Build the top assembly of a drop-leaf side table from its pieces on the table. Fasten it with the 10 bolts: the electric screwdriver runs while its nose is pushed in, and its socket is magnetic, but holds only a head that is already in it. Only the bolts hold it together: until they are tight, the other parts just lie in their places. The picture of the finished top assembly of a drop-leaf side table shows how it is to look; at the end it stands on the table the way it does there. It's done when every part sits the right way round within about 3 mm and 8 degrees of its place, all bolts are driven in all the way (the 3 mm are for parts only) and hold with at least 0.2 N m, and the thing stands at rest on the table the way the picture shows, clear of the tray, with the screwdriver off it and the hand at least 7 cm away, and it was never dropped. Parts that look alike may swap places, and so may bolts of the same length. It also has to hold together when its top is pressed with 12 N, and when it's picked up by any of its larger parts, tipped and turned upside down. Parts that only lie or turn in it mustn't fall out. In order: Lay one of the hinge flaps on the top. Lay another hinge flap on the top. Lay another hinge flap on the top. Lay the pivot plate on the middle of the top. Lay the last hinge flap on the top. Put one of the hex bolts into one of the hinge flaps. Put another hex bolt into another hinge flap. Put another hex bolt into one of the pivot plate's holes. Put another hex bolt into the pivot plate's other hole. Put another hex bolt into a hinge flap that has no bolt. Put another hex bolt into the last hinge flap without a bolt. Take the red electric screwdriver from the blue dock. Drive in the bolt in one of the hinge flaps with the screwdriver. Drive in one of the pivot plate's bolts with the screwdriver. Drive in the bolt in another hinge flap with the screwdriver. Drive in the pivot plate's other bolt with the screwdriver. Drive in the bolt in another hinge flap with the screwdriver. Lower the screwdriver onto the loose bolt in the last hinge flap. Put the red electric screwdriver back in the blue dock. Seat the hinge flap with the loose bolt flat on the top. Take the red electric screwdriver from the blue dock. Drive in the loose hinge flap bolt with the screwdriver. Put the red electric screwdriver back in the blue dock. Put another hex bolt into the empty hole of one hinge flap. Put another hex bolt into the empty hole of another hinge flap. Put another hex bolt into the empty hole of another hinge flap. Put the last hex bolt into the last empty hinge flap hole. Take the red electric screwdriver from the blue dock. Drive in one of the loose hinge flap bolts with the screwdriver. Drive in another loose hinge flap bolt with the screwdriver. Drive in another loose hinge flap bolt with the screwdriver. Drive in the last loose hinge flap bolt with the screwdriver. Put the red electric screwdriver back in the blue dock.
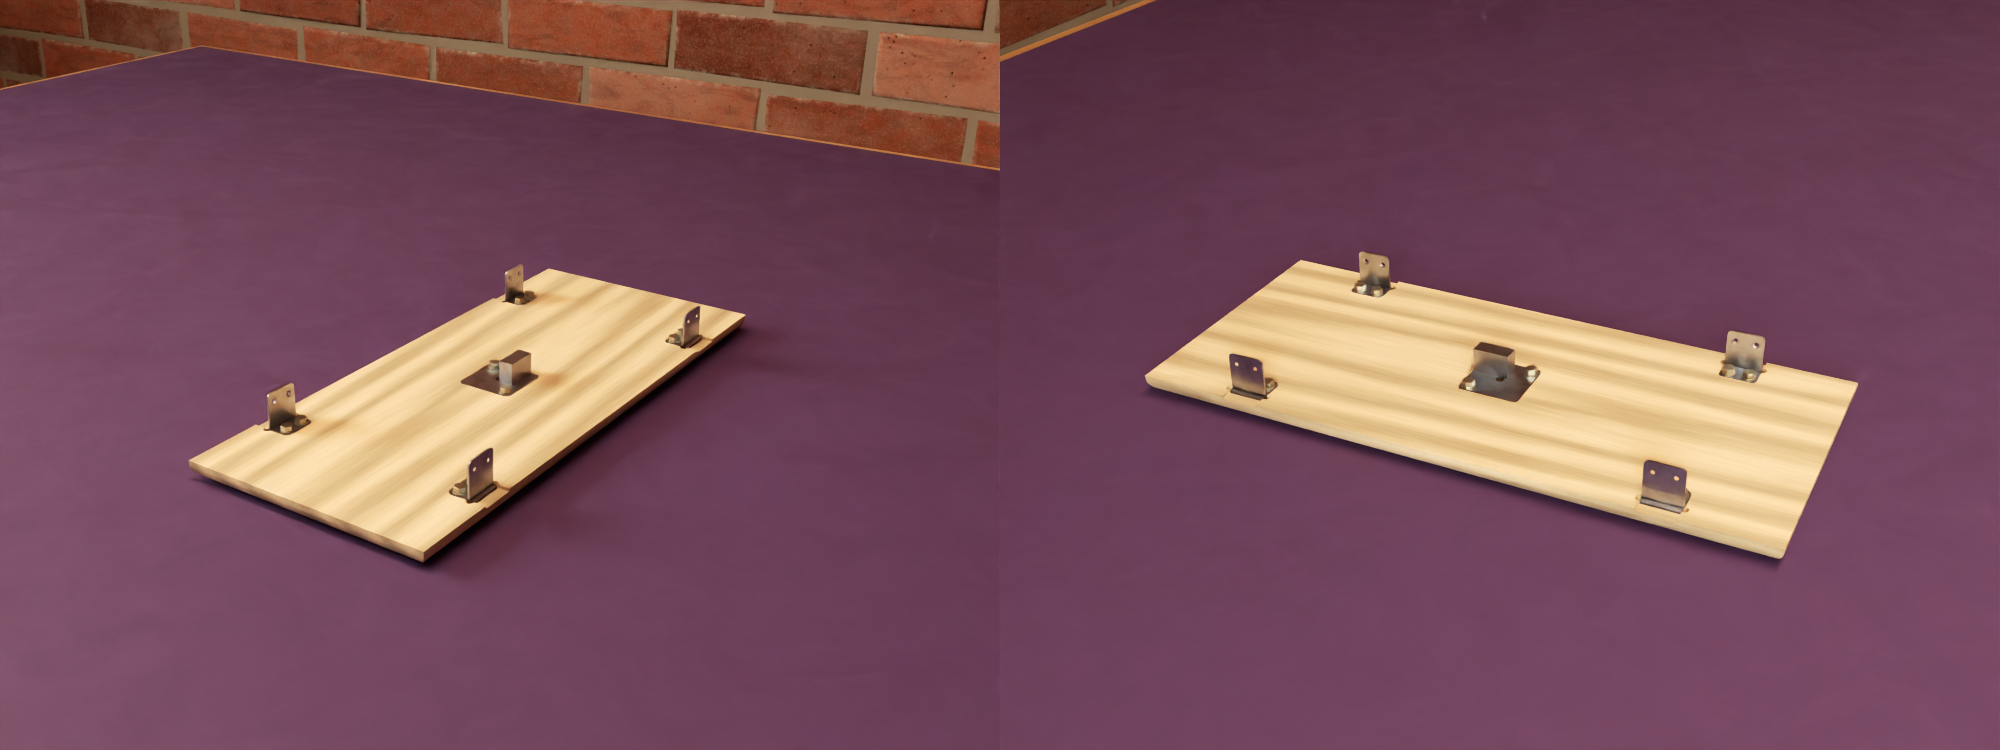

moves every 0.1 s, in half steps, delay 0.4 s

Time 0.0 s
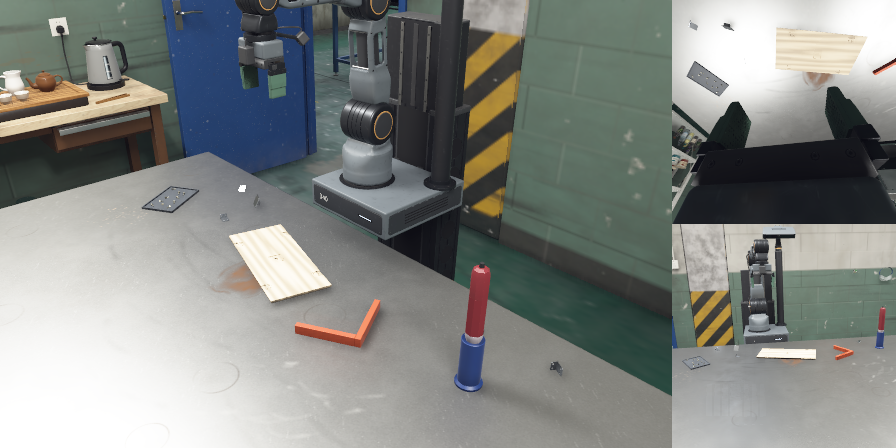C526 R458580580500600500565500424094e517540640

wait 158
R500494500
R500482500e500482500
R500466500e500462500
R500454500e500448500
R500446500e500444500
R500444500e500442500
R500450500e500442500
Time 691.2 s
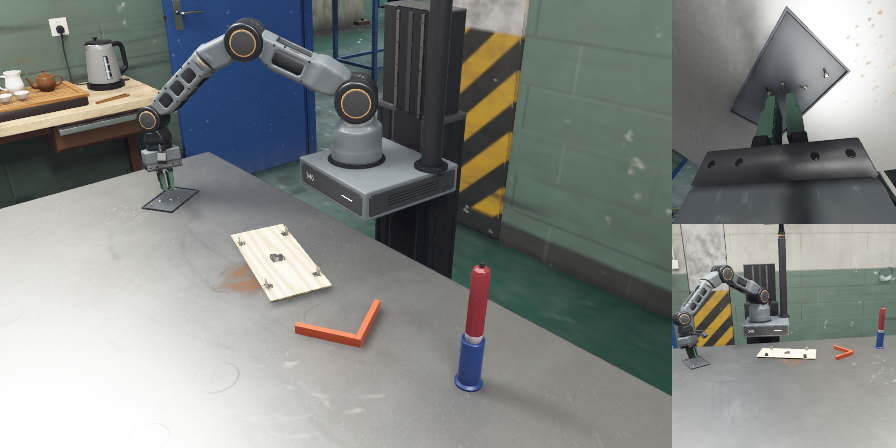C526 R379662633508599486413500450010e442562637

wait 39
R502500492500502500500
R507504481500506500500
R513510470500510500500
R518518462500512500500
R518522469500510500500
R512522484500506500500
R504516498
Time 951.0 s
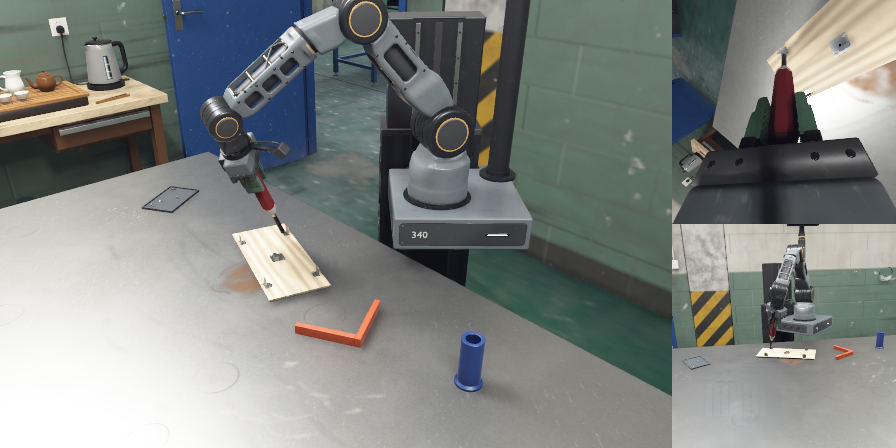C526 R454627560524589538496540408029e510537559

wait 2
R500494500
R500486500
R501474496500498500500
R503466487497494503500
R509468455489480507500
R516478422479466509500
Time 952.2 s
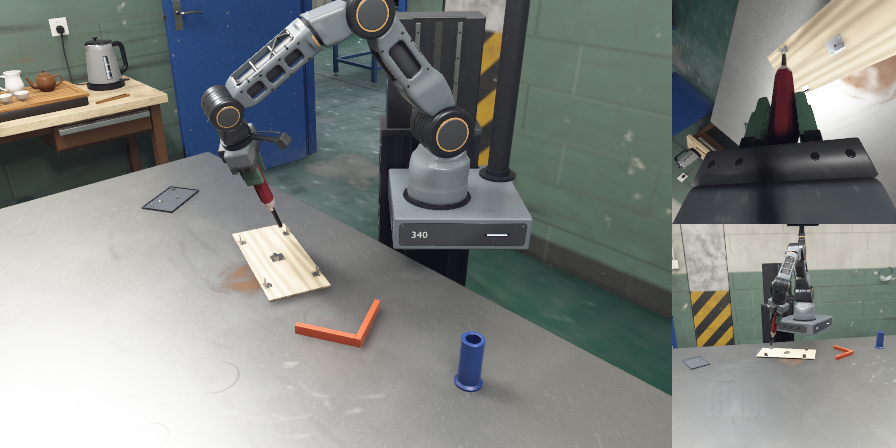C526 R455620553518592535504535406029e517533558

R522484406472464502500
R521486419475468502500
R517488439480476502500
R511492459487486500500
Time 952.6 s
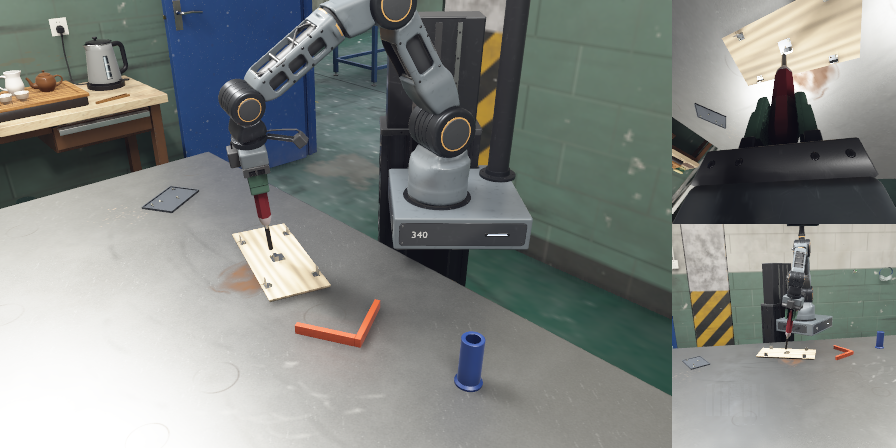C526 R458618534504598520529518406029e524530556

R503496481494494500500
hold
hold
hold
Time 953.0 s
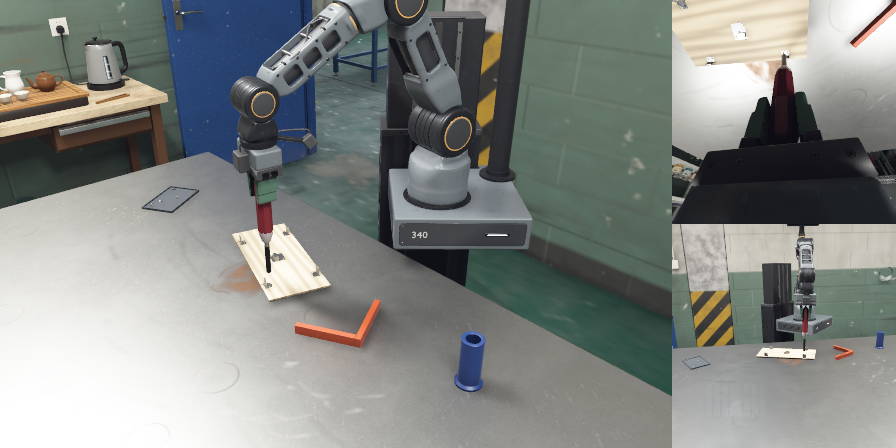C526 R463615516499600502551502414029e528528554

hold
hold
hold
hold
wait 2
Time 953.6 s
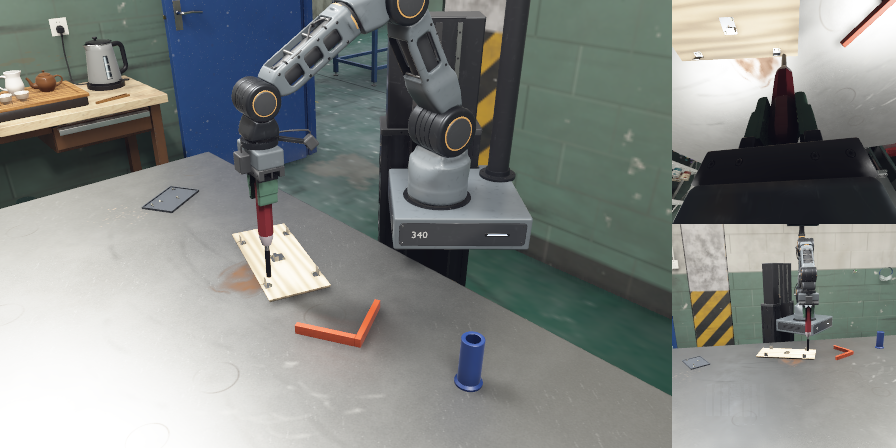C526 R463615514499600500552501415029e528528554

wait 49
R500502503
R499508510
R499514517
R498518521
R498520514
R500518506
R500512500500498500500
R500506500
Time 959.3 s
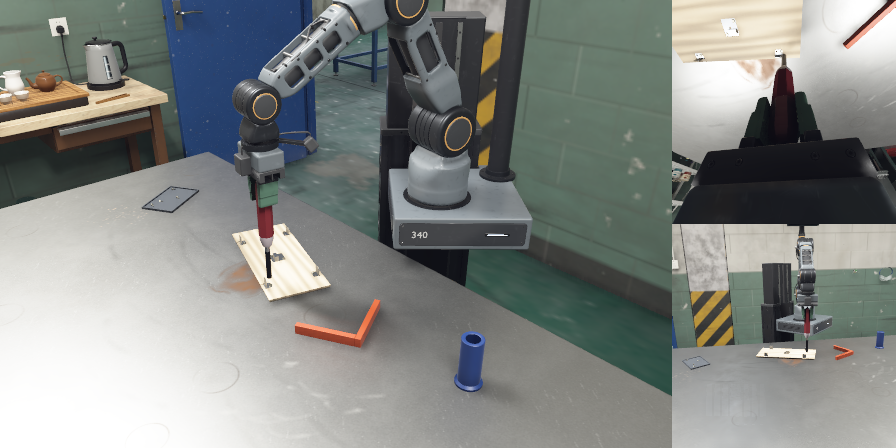C526 R463618517499600500552501415029e528529555

hold
hold
hold
hold
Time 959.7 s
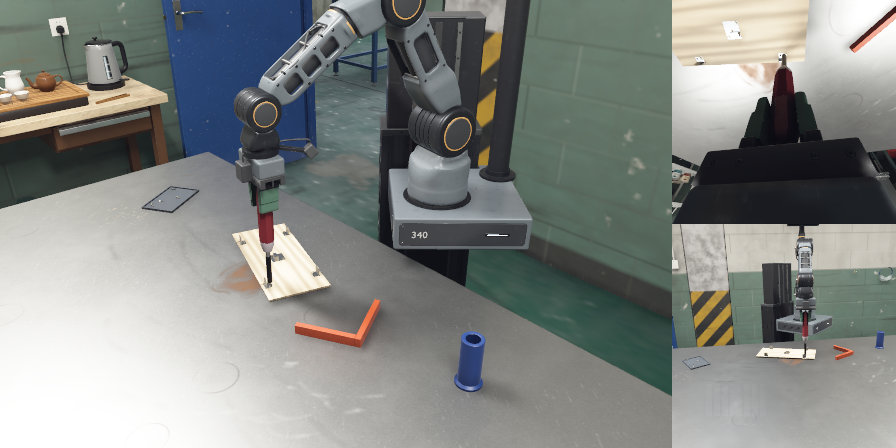C526 R463622518499600500553501415029e527529554

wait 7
R500498497
hold
R498498499
R500500500
R500502500
R500504500
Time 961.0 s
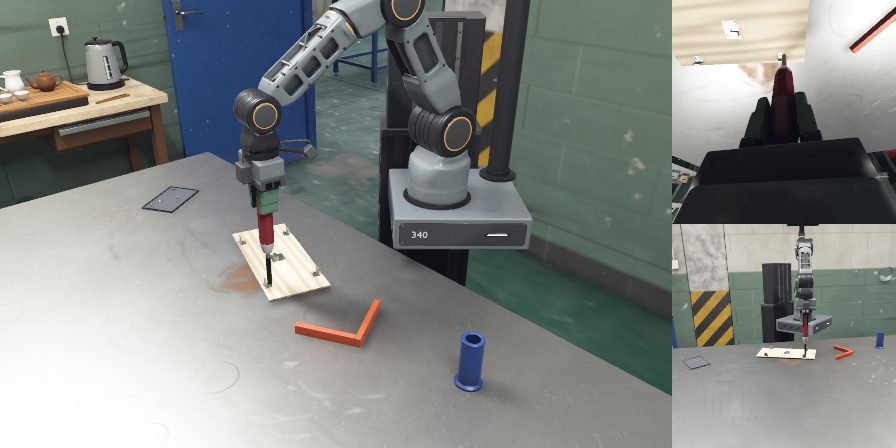C526 R463622518499600500553501415029e526529554

R500504500
R500498500
hold
hold
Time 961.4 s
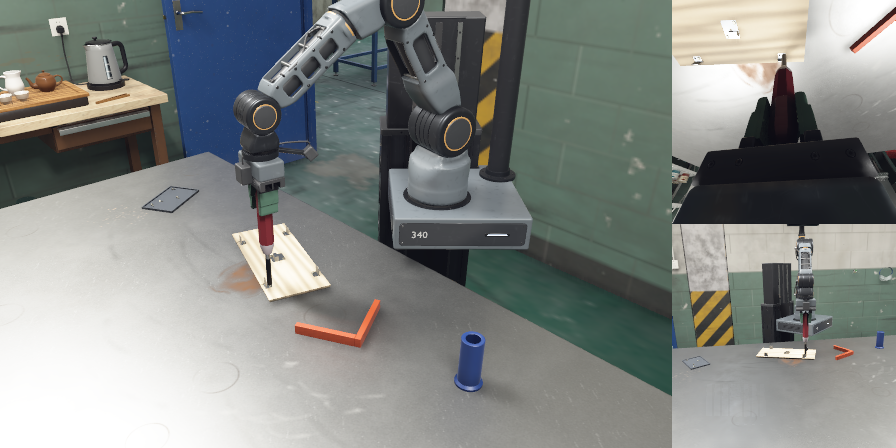C526 R463623518500600500553500415029e526529554

hold
hold
hold
hold
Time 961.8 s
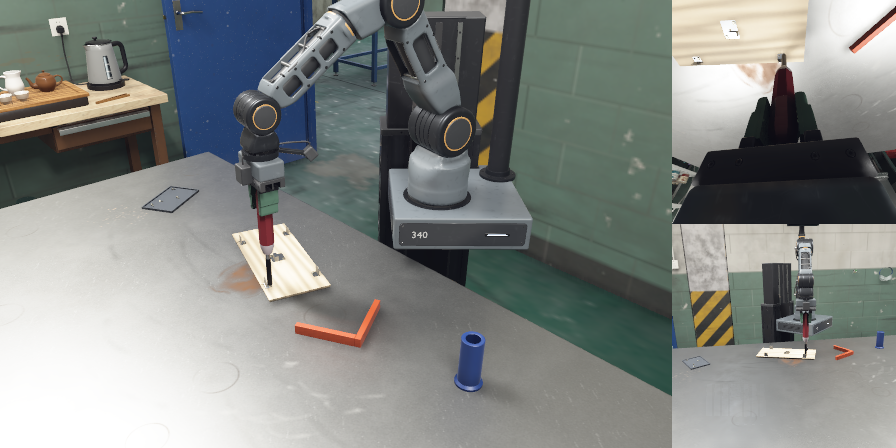C526 R463622518499600500553500415029e526529554

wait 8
R500500503
R500502503500502497500
R499502502
hold
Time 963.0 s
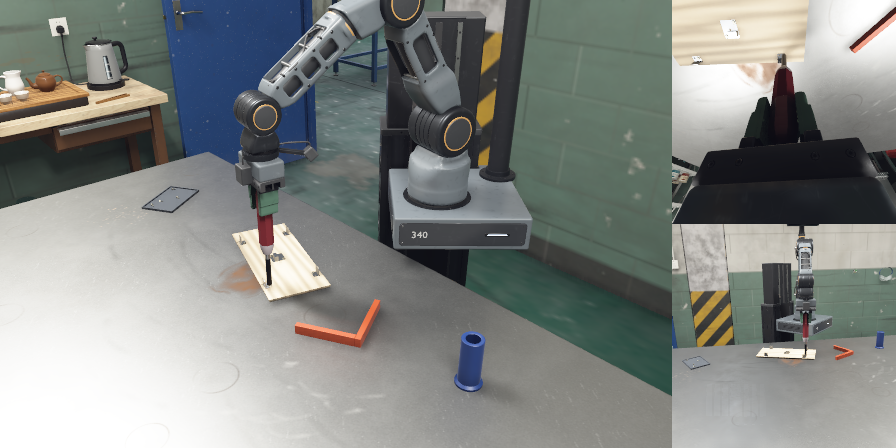C526 R462622518499600500553501415029e526529554

R501500498
R504500498
R506502500
R506500502
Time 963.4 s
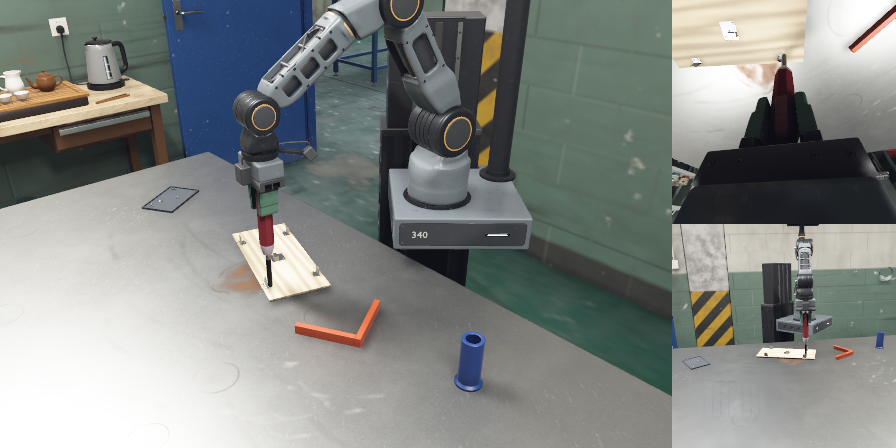C526 R462623518500600499552499415029e526530554

R503500503
R502502504
R499502504
hold
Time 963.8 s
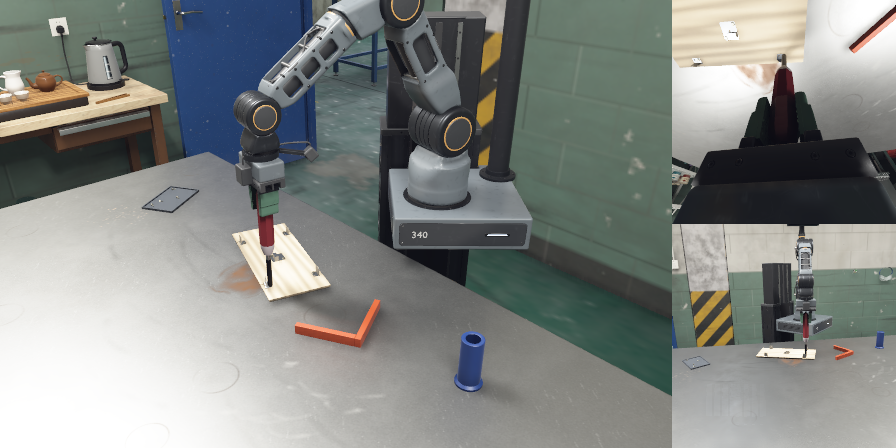C526 R463623518499600500552500415029e526529554

R496502502
R496502499
R497502497502500501500
R500502497
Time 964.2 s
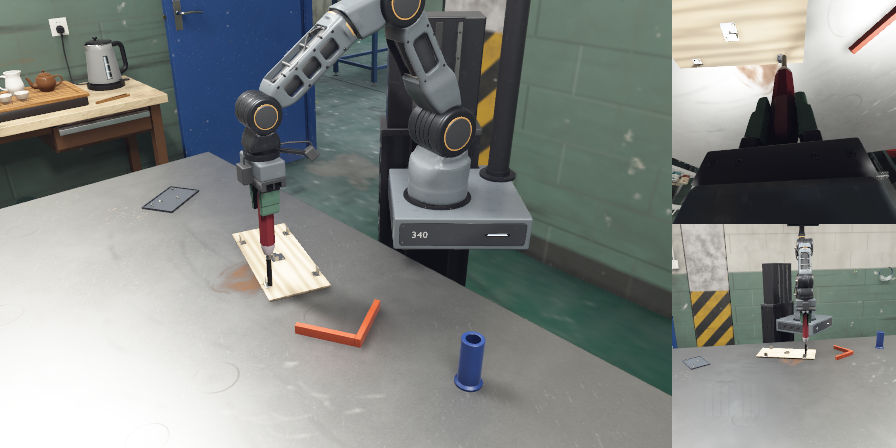C526 R463623518500600499552499415029e526529554

R501500498
hold
hold
hold
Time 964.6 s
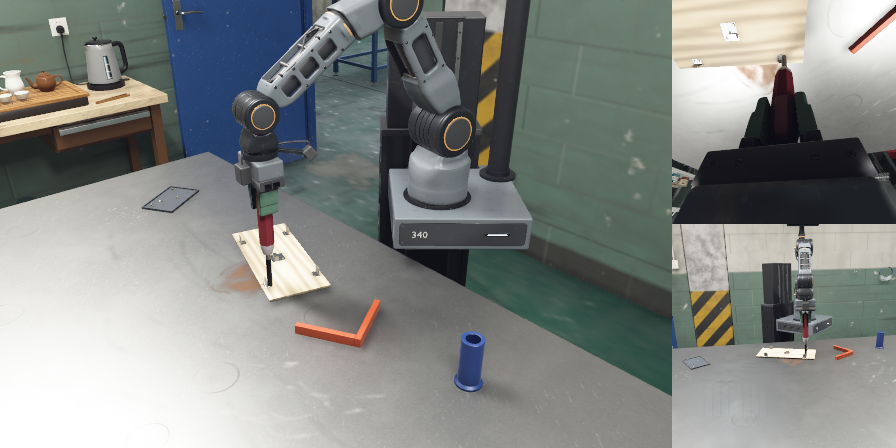C526 R463623518501600500552500415029e526530554

R500502500
R500504500
R502504501
R500504503
hold
R500504500
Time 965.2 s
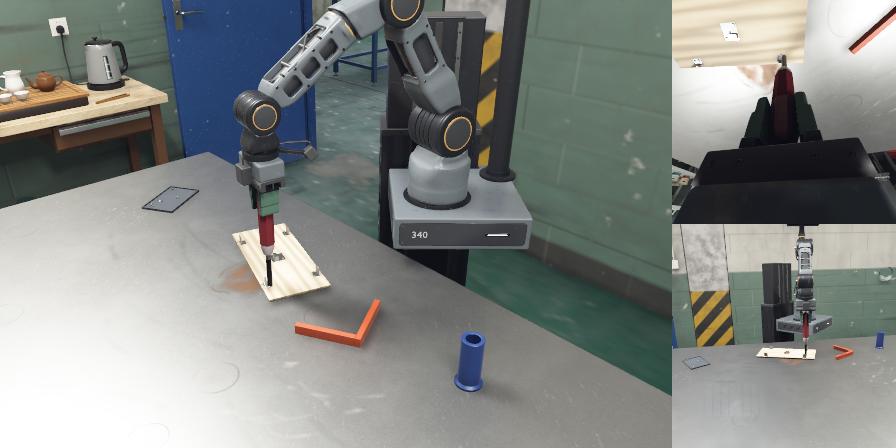C526 R463623518500600500552500415029e526529554

R500504500
hold
hold
hold
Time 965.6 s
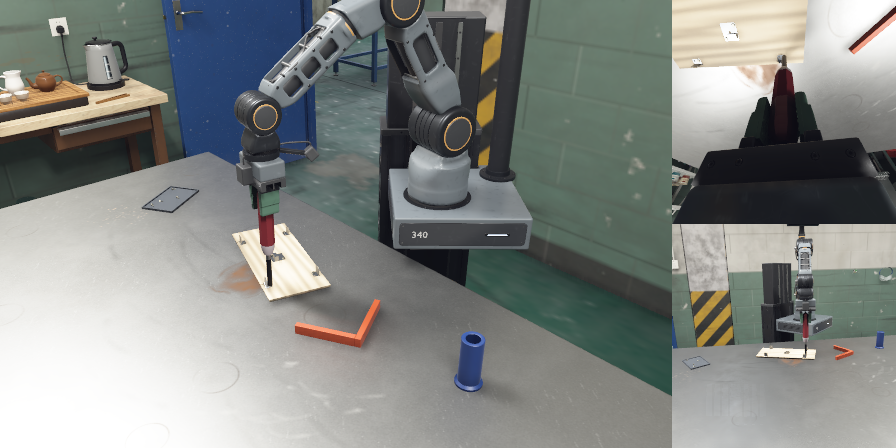C526 R463623518500600499552500415029e526529554

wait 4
R497502500
R496500499
R497502497
hold
R500502500
R500502503
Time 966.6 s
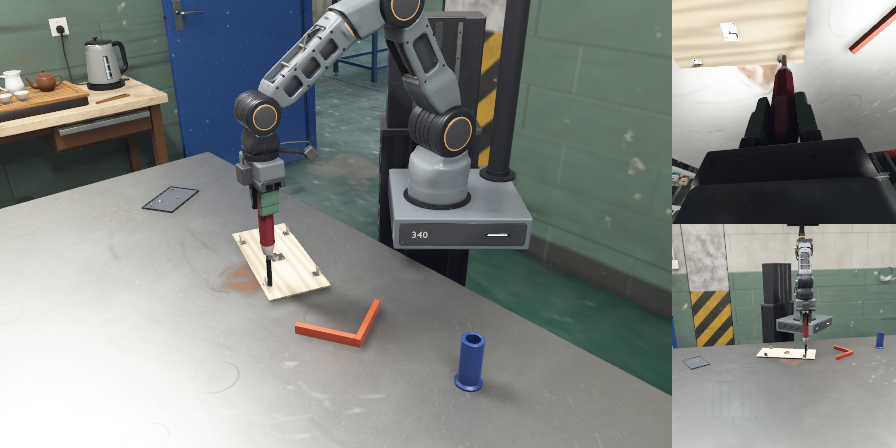C526 R463623518501600500552500415029e526530554

R499502504
R496502505
R495502503
hold
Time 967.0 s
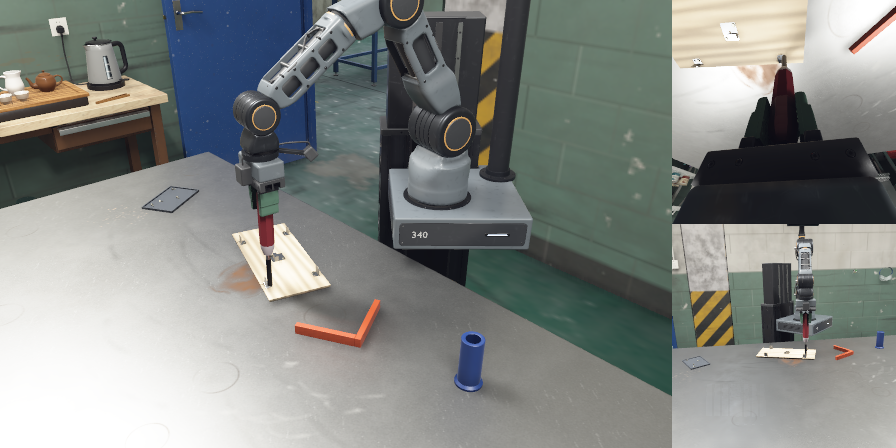C526 R463623518500600500552500415029e526530554

R497504500
R498504499
R500504497
R500504497
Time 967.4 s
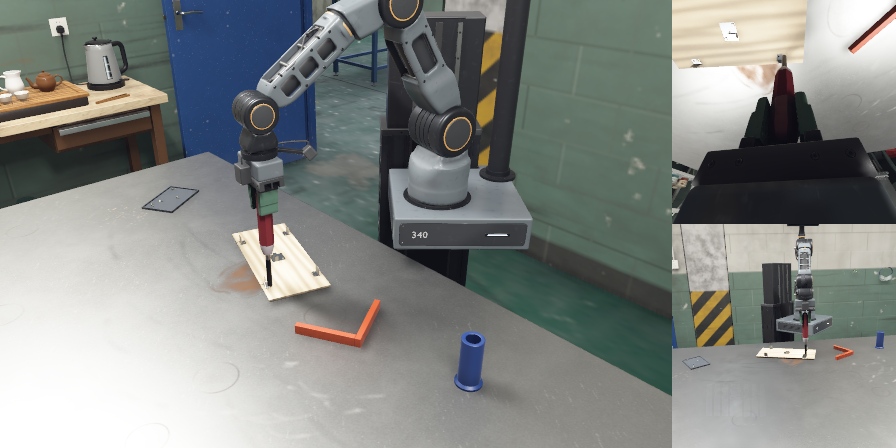C526 R462623518501600498552498415029e526530554

hold
hold
R497500503
R497498503
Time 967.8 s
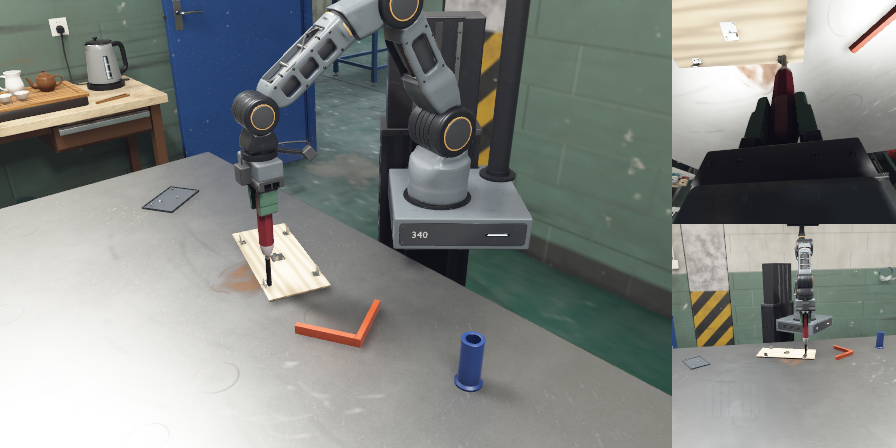C526 R462623518501600500552499415029e526530554

hold
hold
hold
R499502502
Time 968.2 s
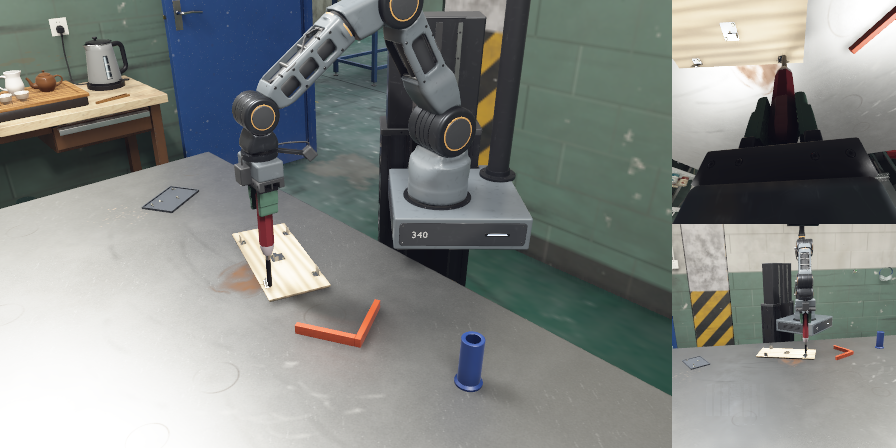C526 R462623518501600499552499415029e525530554

hold
hold
hold
hold
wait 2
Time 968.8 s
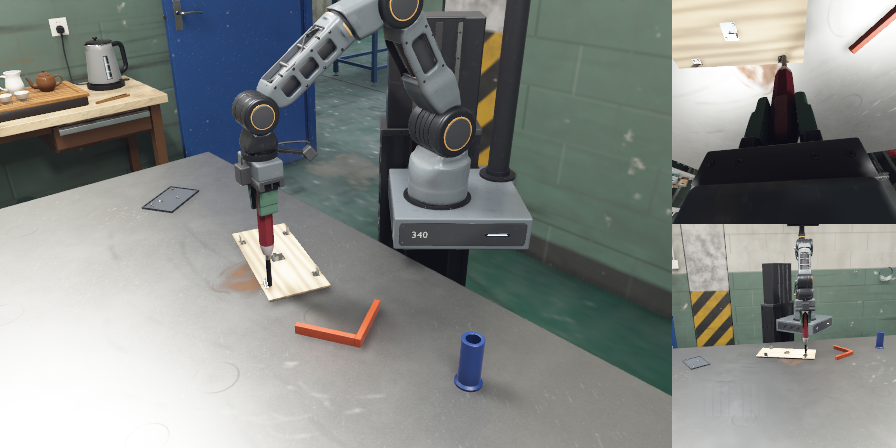C526 R462623518501600499552499415029e526530554

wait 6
R500498500
hold
R500498503
R499500504
R497500503
hold
hold
R500498497
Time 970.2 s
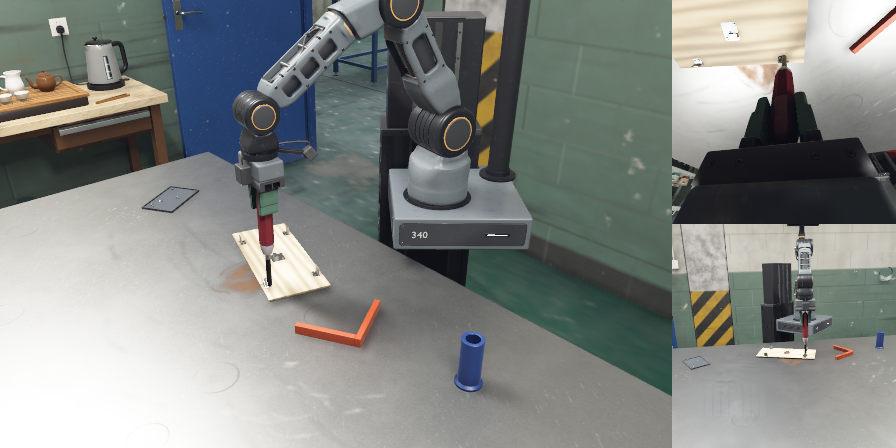C526 R462623519500600500552500415029e526529554

R500498494
R500500494
R501500496
hold
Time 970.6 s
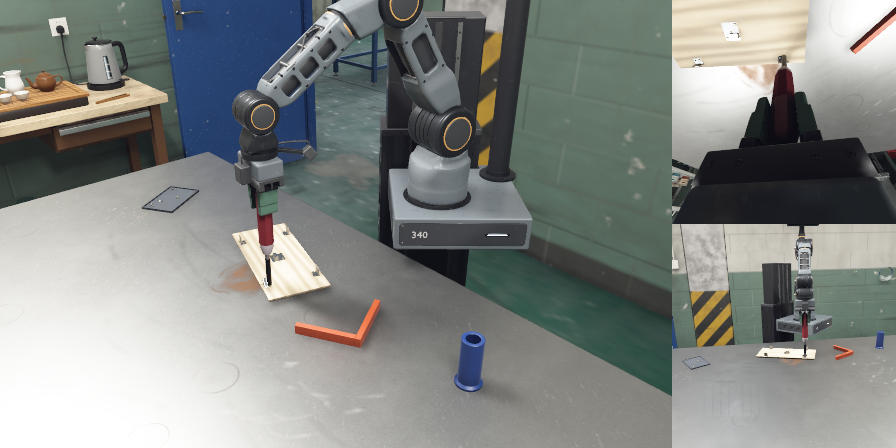C526 R462623519501600500552499415029e526530554

R501500498
R502500501
R499498502
hold
